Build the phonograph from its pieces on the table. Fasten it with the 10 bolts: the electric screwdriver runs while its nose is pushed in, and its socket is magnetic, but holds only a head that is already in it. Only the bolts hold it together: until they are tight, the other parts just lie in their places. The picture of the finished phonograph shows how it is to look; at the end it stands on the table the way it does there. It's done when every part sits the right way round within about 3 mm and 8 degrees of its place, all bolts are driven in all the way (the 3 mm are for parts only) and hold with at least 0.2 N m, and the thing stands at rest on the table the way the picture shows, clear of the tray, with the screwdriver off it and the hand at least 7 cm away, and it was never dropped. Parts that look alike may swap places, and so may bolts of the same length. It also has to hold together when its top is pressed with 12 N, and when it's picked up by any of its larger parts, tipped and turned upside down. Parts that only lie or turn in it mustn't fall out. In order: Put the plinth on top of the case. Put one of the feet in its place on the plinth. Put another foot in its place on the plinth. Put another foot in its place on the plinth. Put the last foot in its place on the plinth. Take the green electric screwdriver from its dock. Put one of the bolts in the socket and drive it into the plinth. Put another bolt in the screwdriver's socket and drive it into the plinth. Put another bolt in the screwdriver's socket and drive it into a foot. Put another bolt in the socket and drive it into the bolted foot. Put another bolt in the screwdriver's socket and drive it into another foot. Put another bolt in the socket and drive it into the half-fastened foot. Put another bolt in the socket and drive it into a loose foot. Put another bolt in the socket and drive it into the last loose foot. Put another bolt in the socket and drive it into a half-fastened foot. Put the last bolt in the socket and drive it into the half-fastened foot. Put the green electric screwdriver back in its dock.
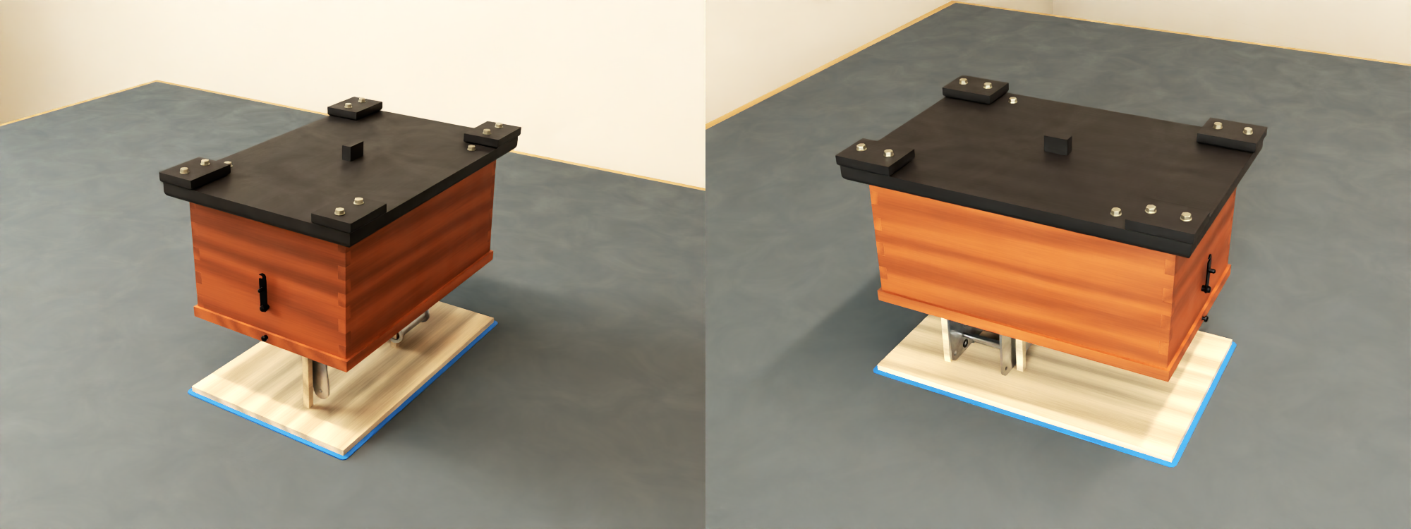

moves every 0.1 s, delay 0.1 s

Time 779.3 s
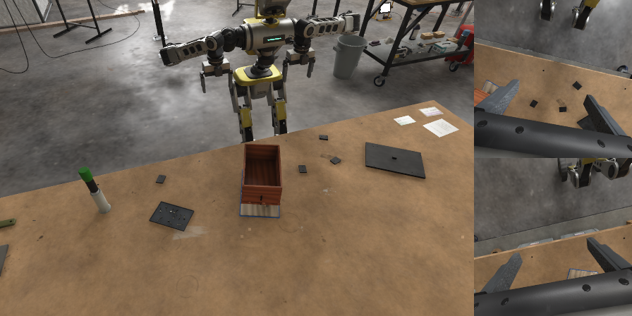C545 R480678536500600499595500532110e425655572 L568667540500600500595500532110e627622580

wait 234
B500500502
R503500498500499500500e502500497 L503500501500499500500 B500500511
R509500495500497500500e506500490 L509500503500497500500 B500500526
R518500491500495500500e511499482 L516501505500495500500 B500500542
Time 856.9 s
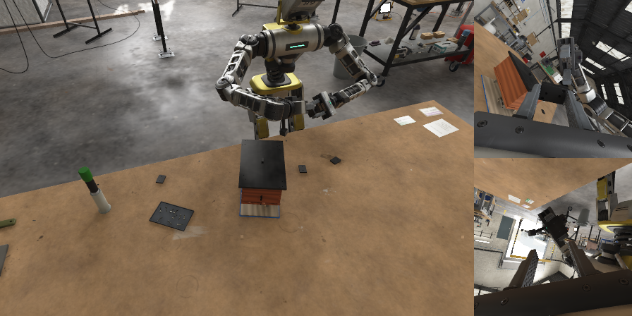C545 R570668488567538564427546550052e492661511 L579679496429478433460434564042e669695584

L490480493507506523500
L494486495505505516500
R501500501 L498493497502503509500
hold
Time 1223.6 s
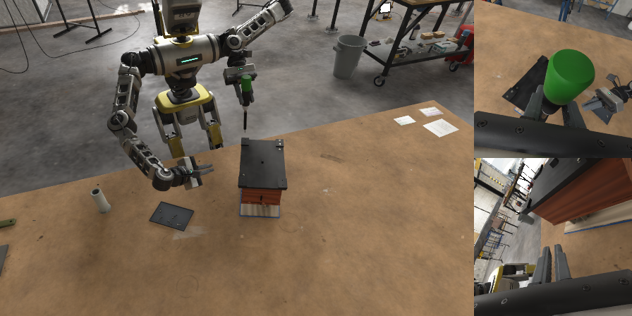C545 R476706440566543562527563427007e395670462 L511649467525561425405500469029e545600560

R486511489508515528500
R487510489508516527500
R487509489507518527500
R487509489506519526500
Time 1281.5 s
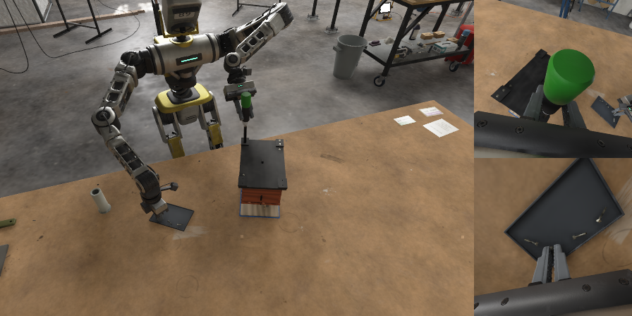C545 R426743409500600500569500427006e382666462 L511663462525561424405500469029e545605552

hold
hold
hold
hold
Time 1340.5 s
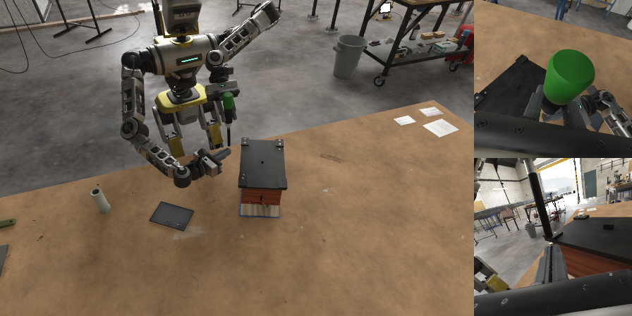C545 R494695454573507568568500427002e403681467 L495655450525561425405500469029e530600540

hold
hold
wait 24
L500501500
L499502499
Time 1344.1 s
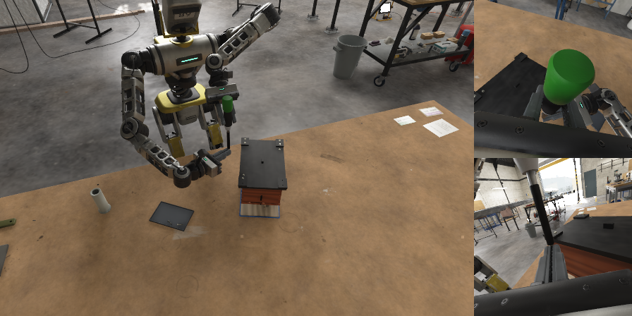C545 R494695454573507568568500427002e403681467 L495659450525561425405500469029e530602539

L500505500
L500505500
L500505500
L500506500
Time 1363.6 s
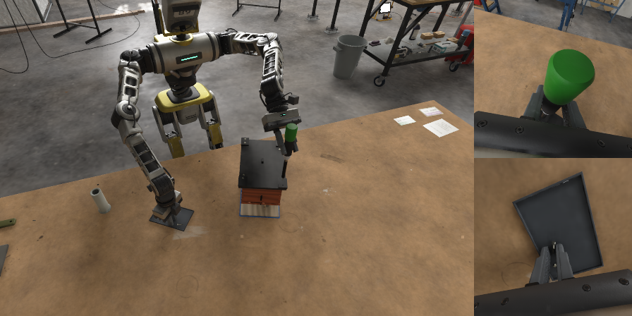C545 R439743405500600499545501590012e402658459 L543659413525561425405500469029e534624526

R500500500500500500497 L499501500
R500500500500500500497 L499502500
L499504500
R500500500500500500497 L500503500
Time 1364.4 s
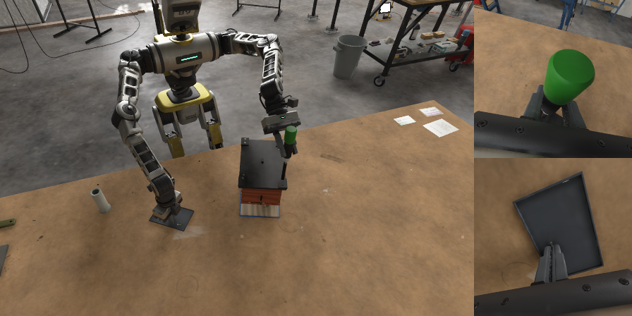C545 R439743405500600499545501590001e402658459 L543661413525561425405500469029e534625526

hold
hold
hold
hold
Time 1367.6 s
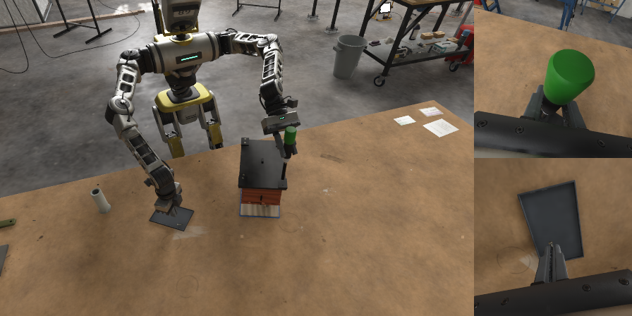C545 R443733408504600504528495596002e399653458 L543662413525561425405500469029e534625526

R510494510503482494500
R511494509503483494500 L500505499
R510494509502483493500
R509494509502483493500
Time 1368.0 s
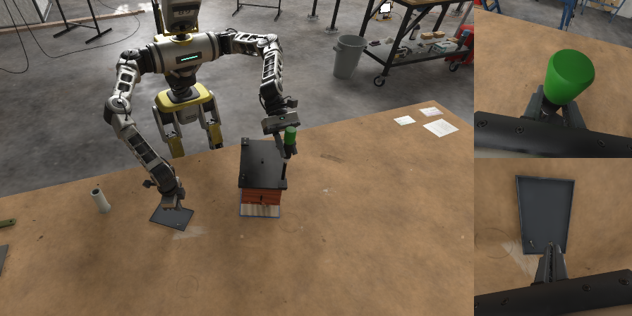C545 R447731412511599510501490599002e397652458 L543662413525561425405500469029e534625526

R509494507502483493500 L500505499
R510495507501483493500
R509496508501483492500
R508496508501483492500 L500505500
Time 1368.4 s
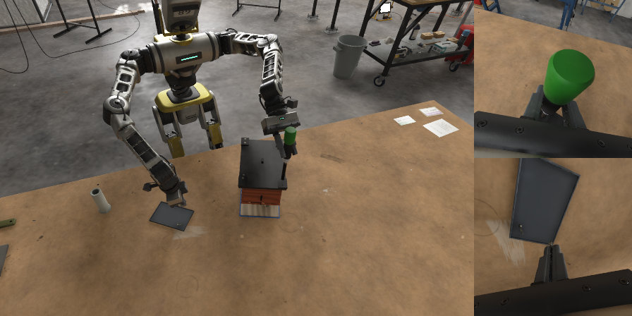C545 R451728416518597516473489596002e396652458 L543662413525561425405500469029e534625526

R508496507501483492500
R508496506500483492500
R508496506499483491500 L500505499
R508495507499484491500
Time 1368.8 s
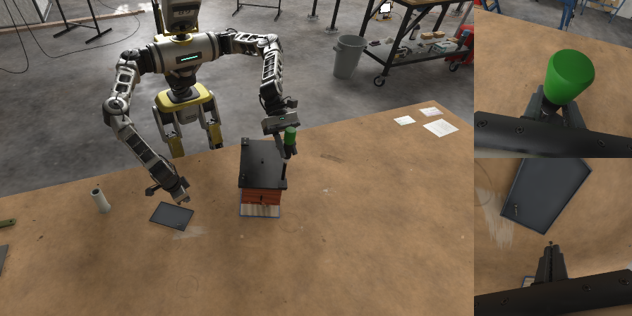C545 R455726419525594522448493585002e395654458 L543662413525561424405500469029e534625526

R508495507500484491500
R507496507500484491500 L500505499
R507496506499484490500
R507495506498484490500 L500505499
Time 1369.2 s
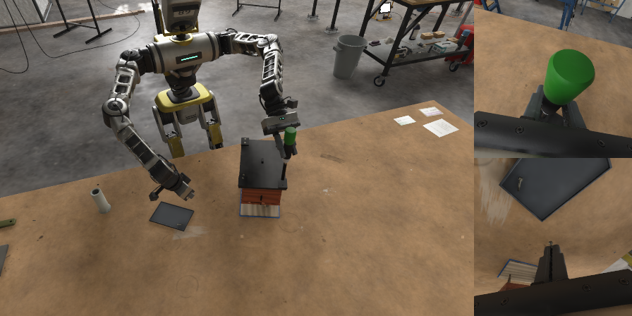C545 R458724422531591529428503570002e395655459 L543662413525561425405500469029e534626526

R507496505498485490500
R507496505498485490500 L500505500
R507496505498485489500
R507495506497485489500 L500505499
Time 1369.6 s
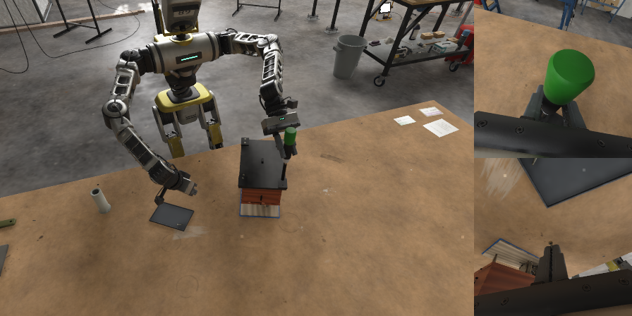C545 R461722425537586534415517550002e395657459 L543662413525561424405500469029e534626526

R507496506497485489500
R507495505497486489500
R507495505497486488500 L500506499
R507496505497486488500
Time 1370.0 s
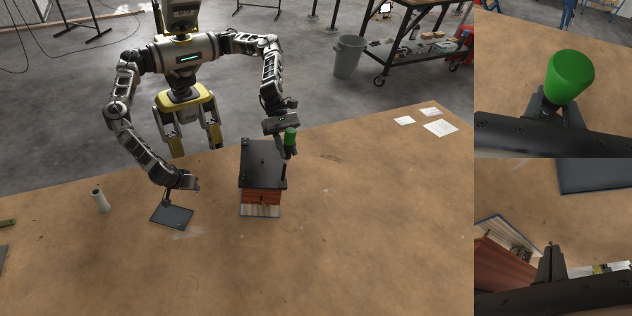C545 R464719427543581539411534529002e395659459 L543663413525561425405500469029e534626526

R507497505496486488500
R507496505496487488500
R506495505496487488500
R506496505495487487500
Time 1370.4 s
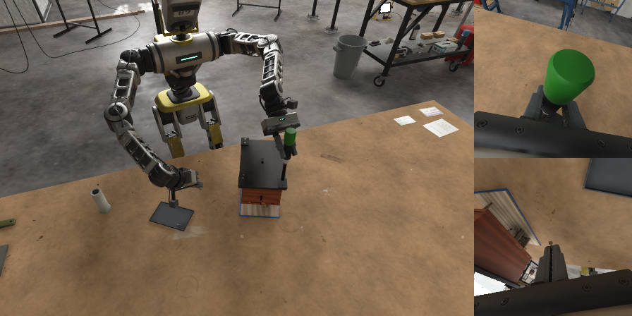C545 R467717430549575545414551508002e396661460 L543663413525561425405500469029e534626526

R507496505495487487500
R507495505495488487500 L500505499
R507495505495488487500 L500506499
R506496505495488487500
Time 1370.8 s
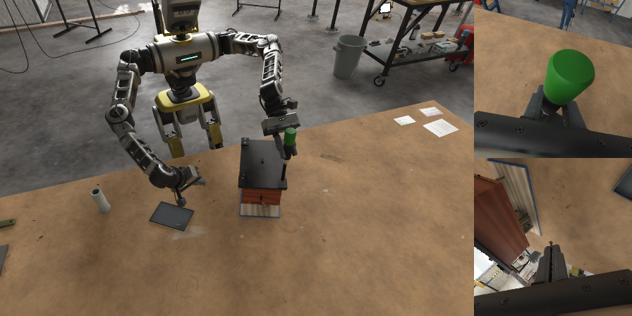C545 R470715432554569549426567487002e396663460 L543663413525561425405500469029e534626526

R506496505495489486500
R507496505495489486500
R506496505494489486500 L499505500
R507495506494490486500 L500505500
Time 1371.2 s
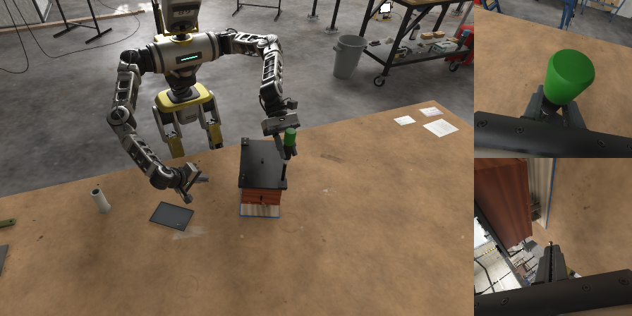C545 R472713434558561554445578470002e397665461 L543663413525561425405500469029e534626526

R506495505494490486500
R506495505494490485500 L500505499
R507495506493491485500
R506495506493491485500 L500505499
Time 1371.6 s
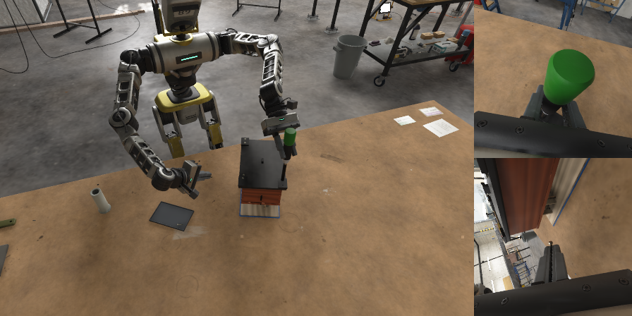C545 R475711437562553558470584455002e398667461 L543663413525561424405500469029e534626526

R506495505493491485500 L500505499
R507496506493492485500
R508495506493492485500 L500505499
R507495505493492485500 L500506499
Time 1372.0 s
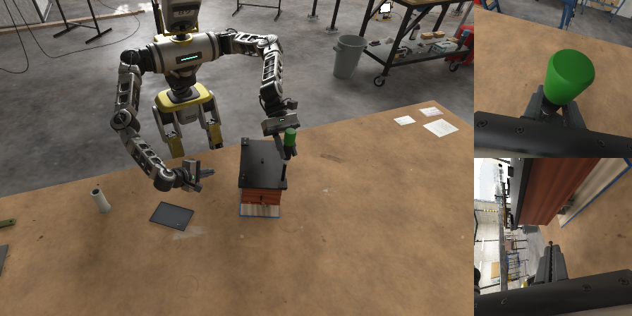C545 R478708440565545561496582443002e398670462 L543663413525561425405500469029e534626526

R507496506493493485500
R508495507493494484500
R508494506492494484500
R508494506492494484500
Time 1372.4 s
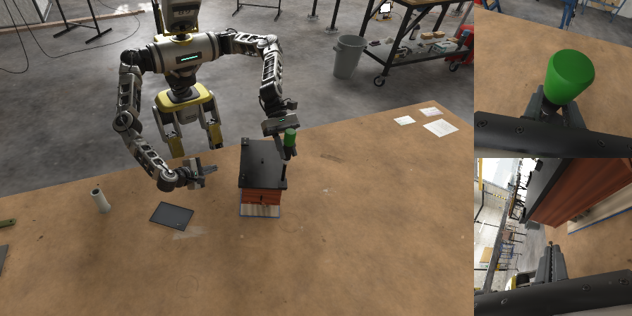C545 R481706443568537563521573435002e400672463 L543664413525561425405500469029e534626526

R508494506492494484500
R508493507492495484500
R508493507493495484500
R508494507492495484500
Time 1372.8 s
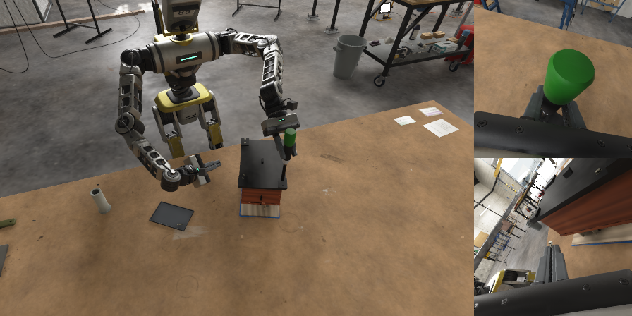C545 R485703446570528565543556429002e401675464 L543664413525561425405500469029e534626526

R509494507492496484500
R509493507492497484500
R510492508492497484500
R510493508492497484500
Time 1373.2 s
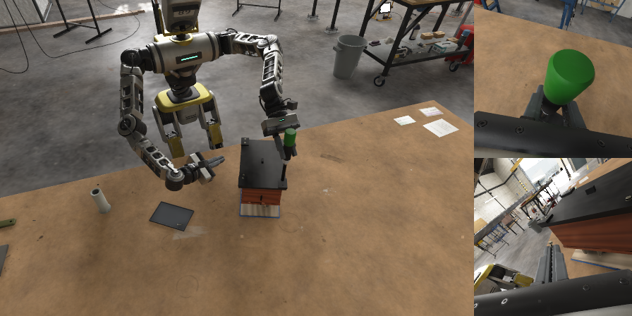C545 R488700449572519567559534427002e402678466 L543664413525561425405500469029e534626526

R509493508492498484500
R509493508493498486500e501503502
R507494507494498488500
R506496505495499491500
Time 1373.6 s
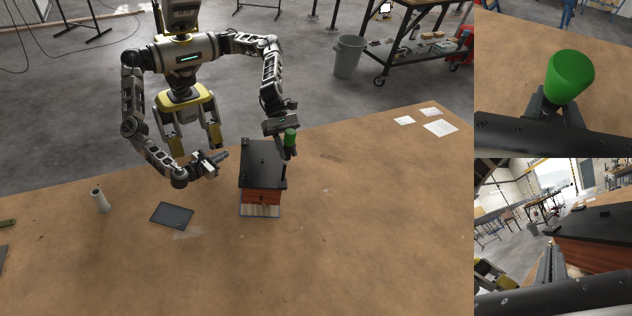C545 R492696453573510568567510427002e403680467 L543664413525561425405500469029e534626526

R504498503497500494500
hold
hold
hold
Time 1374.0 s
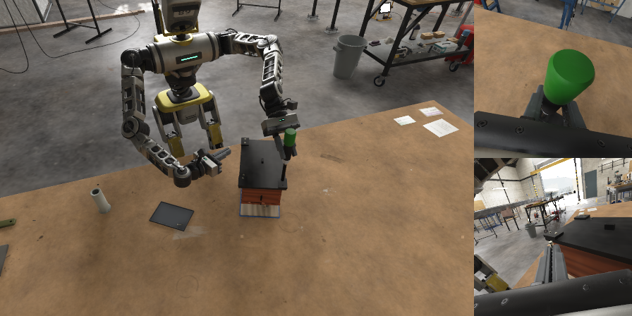C545 R494695455573507568568500427002e404681468 L543664413525561425405500469029e534626526

hold
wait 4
L500498500
L500488500
L496478503
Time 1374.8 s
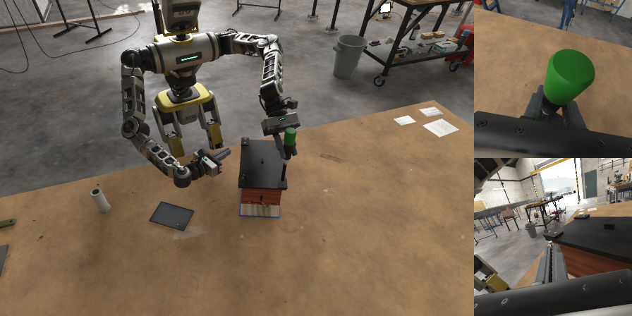C545 R494695454573507568568500427002e404681468 L543663413525561425405500469029e534626526

L489465508
L476472518
R500500500 L465487526
L460495531e505472519
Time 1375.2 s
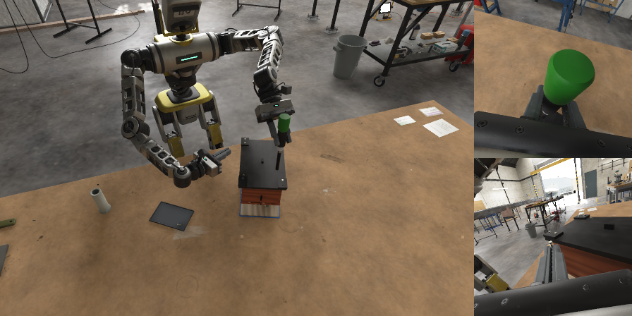C545 R494695454573507568568500427002e404681468 L536652418525561425405500469029e535619529

L458496533
L458497534
L459498534
L459498533
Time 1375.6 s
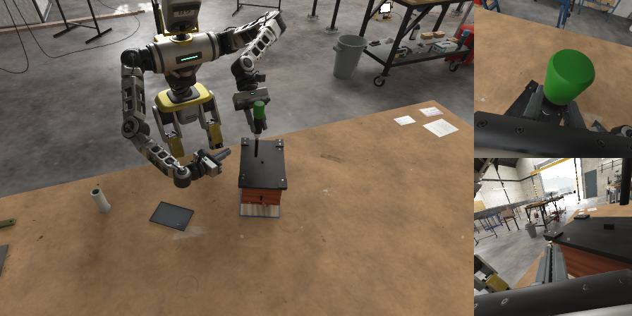C545 R494695454573507568568500427002e404681468 L518651433525561425405500469029e537608537

L458497532e490482507
L459498530
L460500528
L472507519
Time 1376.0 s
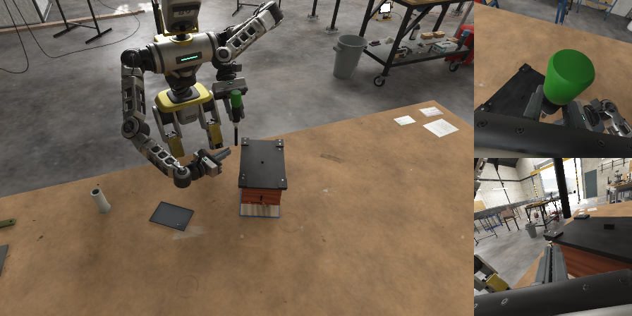C545 R494695454573507568568500427002e404681468 L500650447525561425405500469029e533601541

L487514508
L497513501e497502496
hold
hold
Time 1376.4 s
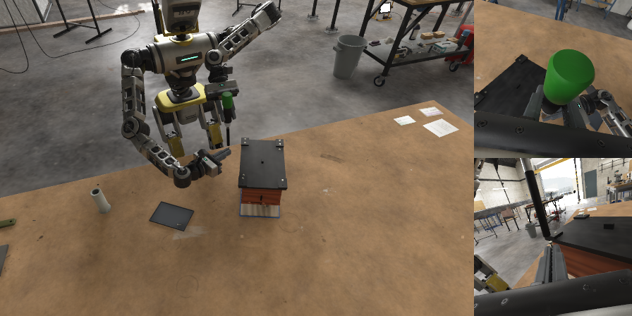C545 R494695454573507568568500427002e404681468 L495655450525561425405500469029e531600539

hold
hold
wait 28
L501502500
L502504499
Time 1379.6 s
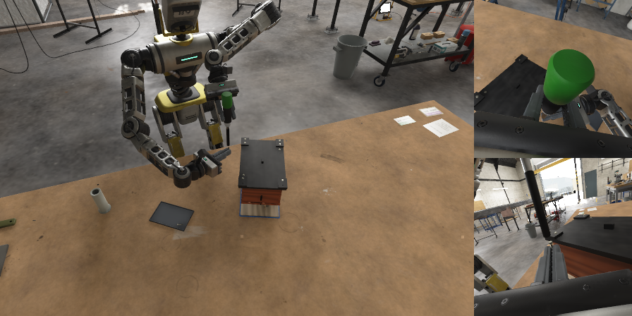C545 R494695454573507568568500427002e404681468 L495655450525561425405500469029e531600539

L502505499
L501503499
L499503500
L499503500
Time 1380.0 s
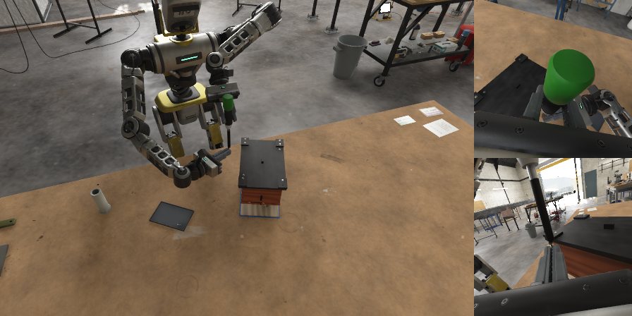C545 R494695454573507568568500427002e404681468 L495657449525561425405500469029e531601539

L499504500
R500499500 L500504501
L500504501
L500504501
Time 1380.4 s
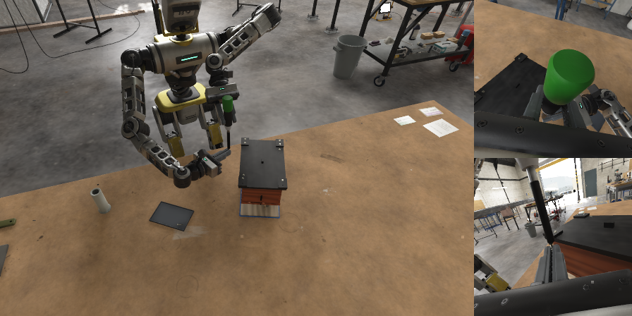C545 R494696454573507568568500427002e404681468 L495658449525561424405500469029e531601538

L500505500
L500506500
L500507501
L500508501
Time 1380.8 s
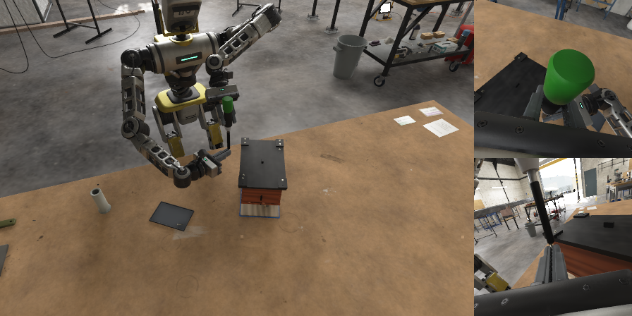C545 R494696454573508568568500427002e404681468 L495659449525561424405500469029e531602538

L501508500
L500508499
L499506499
hold
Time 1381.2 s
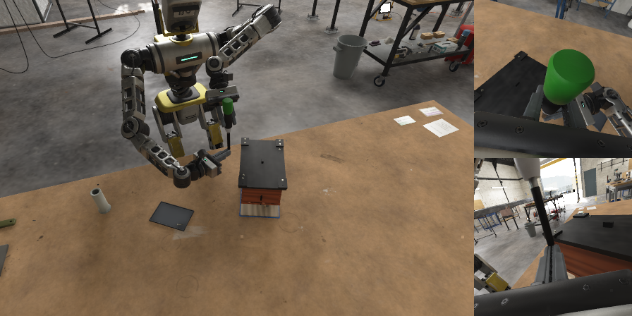C545 R494696454573508568568500427001e403681468 L495661450525561425405500469029e531603537

L499501499
L499498500
L500497500
L500497500
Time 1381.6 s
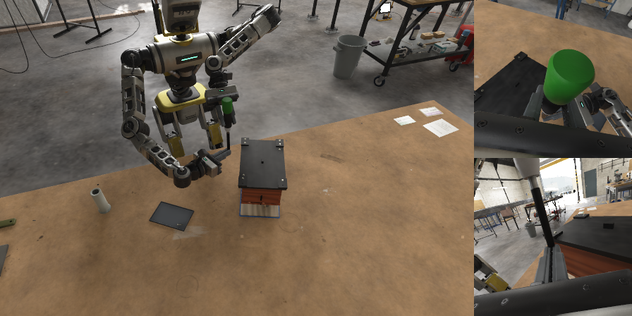C545 R494695454573507568568500427002e404681468 L495660449525561425405500469029e531602537

hold
hold
hold
hold
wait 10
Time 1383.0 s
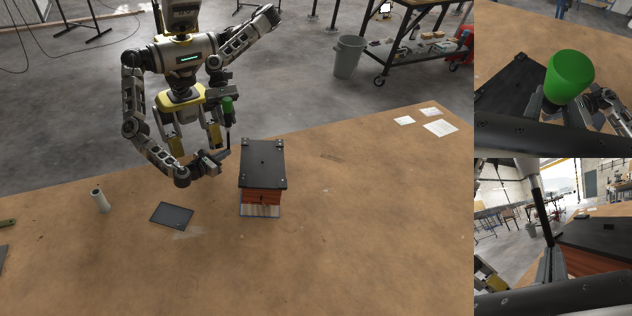C545 R494695454573507568568500427002e404681468 L495659449525561425405500469029e531602537

hold
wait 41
R500500500500500500514
R500500500500500500507
R500500500500500500495 L500499501
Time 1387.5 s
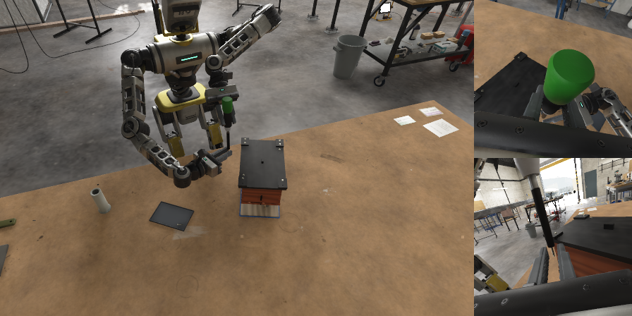C545 R494695454573507568568500427013e404681468 L495659449525561425405500469029e531602537

hold
hold
R494501495 L500492500
R488501489500500501500 L502484499e498492505
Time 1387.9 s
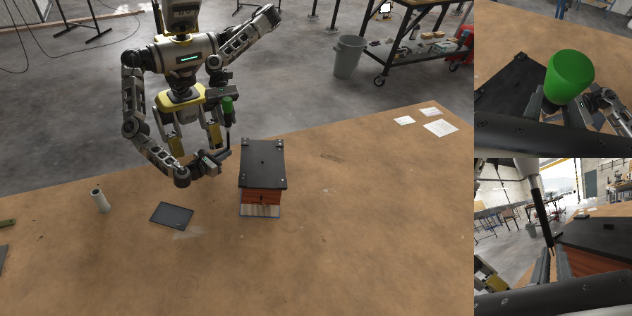C545 R494695454573507568568500427011e404681468 L495659450525561425405500469029e531602537

R483504485504501509500 L511481490
R482508484510502520503 L521484480
R481510483513504527500 L530490474
R480510483513505529495 L535493471
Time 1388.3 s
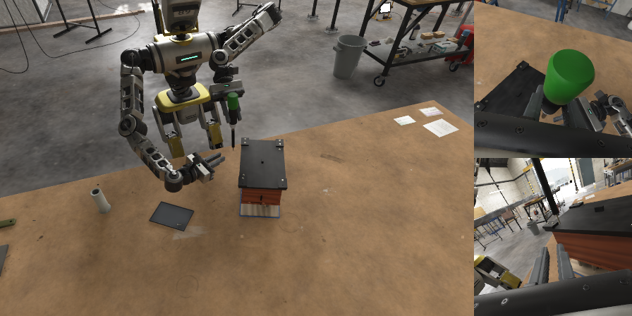C545 R486698447572514568564521426014e402678466 L501652443525561425405500469029e532601539

R481510484513506529500 L537494470e505511495
R482510485514508529500 L537494469
R483509486513510529500 L536495470
R484508486513511528500 L536495471
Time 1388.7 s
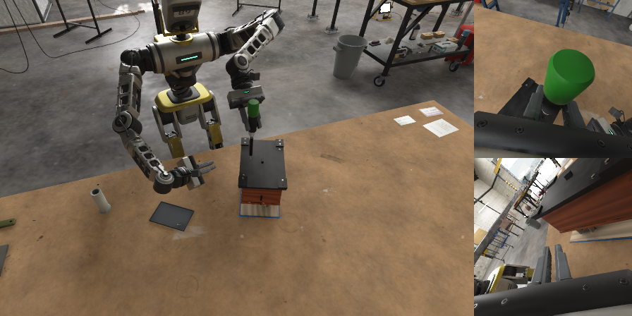C545 R478702440569532565538560430008e399672463 L517650430525561425405500469029e534607536

R485508487513512528500 L535495470
R486509488512513528500 L535496469
R487507488511514527500 L533498470
R487507490511515526500 L531498471
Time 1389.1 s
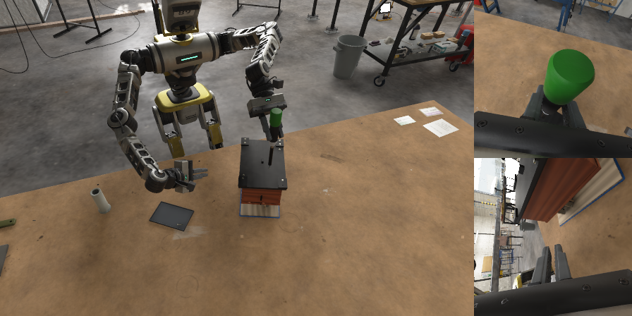C545 R471706435564549559495580440008e397667461 L533649416525562425405500469029e533615530

R487507490510517526500 L524499477
R486508489510518526500 L515499485
R486507490510519525500 L507498492
R486507490509520525500
